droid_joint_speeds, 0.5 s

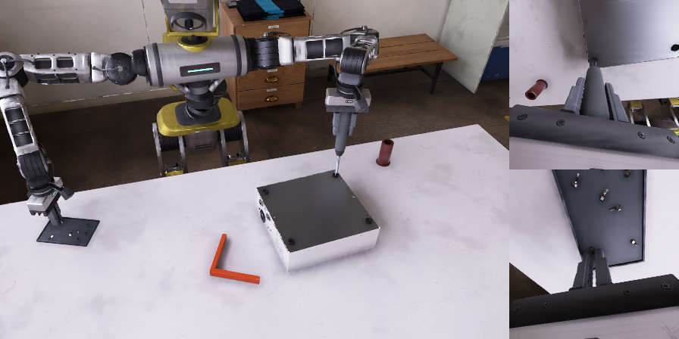R joints 28 99 -60 110 -93 57 -55, 285 -479 775, 0 0 -100, 93 -36 0, 6. L joints 113 74 -95 110 -78 104 20, 376 350 1011, 1 0 -100, -30 -95 0, 30. Torso joints 355. Base. Camera 1271 -139 1710, -74 19 -65, 25 97 0

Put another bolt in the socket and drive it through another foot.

[0.00, -0.01, 0.01, -0.01, 0.01, 0.02, -0.01, 1.00, 0.01, 0.00, 0.01, 0.00, 0.01, 0.01, 0.00, 1.00, 0.000, 0.000, 0.000, 0.000]
